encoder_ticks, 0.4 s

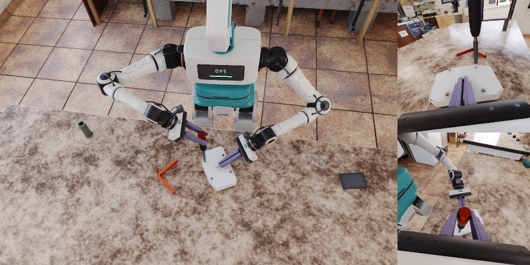R joints 94 55 -84 113 -57 59 -39, 407 -53 1037, -3 72 -69, 100 3 -1, 34. L joints 23 48 -52 120 -119 35 -16, 422 22 833, 36 -77 -52, -91 -42 0, 4. Torso joints 339. Base. Camera 1091 85 2176, -53 -12 -84, -11 99 -7
3114,2674,1089,3338,1399,2722,1604,34,2311,2595,1459,3410,692,2450,1864,4,339,0,0,2048

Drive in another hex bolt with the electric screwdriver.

3138,2617,1074,3261,1419,2733,1585,25,2314,2595,1458,3409,691,2460,1869,7,336,0,0,2048
